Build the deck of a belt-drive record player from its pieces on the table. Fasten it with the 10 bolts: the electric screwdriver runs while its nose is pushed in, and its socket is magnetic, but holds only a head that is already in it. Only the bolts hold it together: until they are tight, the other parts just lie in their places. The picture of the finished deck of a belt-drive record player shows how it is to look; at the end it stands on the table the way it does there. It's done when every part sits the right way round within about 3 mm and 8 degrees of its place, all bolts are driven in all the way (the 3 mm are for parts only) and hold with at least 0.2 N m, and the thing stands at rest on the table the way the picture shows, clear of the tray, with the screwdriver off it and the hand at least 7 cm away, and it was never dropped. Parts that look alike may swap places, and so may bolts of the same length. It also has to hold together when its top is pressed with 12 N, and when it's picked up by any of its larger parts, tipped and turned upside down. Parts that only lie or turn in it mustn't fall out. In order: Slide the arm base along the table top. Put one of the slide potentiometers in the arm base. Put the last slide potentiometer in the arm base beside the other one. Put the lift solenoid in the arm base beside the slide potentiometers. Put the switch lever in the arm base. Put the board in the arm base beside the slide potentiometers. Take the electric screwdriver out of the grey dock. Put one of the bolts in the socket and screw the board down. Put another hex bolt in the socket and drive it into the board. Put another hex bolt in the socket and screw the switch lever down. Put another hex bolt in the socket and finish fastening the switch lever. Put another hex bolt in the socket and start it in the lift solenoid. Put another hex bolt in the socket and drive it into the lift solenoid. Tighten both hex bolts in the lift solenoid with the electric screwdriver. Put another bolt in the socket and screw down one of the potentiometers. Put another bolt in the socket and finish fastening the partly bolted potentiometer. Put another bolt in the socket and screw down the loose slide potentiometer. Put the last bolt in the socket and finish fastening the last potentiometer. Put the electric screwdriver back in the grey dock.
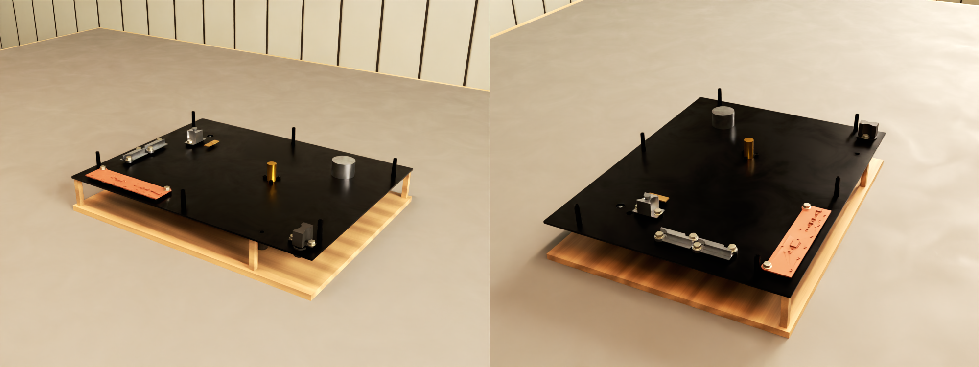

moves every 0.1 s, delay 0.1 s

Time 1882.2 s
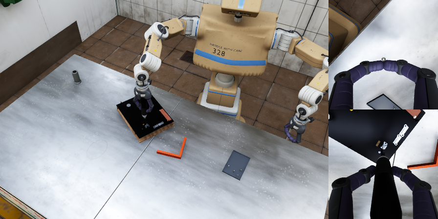C548 R476767492501600494590496456022t500481645i500520646e492691547 L662791460500600500534500406000t500507630i500494631e695704499

hold
hold
hold
hold
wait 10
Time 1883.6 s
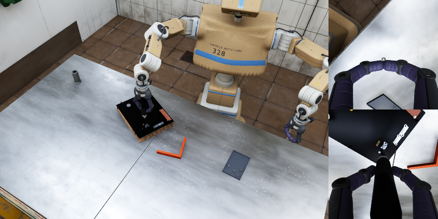C548 R476767492501600494590496456022t500481645i500520646e492691547 L662791460500600500534500406000t500507630i500494631e695704499

hold
hold
hold
hold
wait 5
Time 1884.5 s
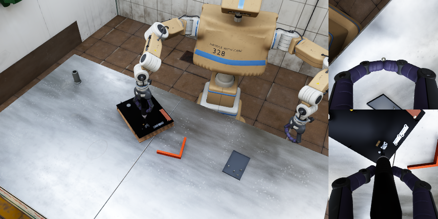C548 R476767492501600494590496456022t500481645i500520646e492691547 L662791460500600500534500406000t500507630i500494631e695704499

hold
hold
hold
hold
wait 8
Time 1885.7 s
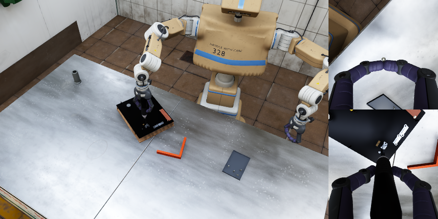C548 R476767492501600494590496456022t500481645i500520646e492691547 L662791460500600500534500406000t500507630i500494631e695704499

hold
hold
hold
hold
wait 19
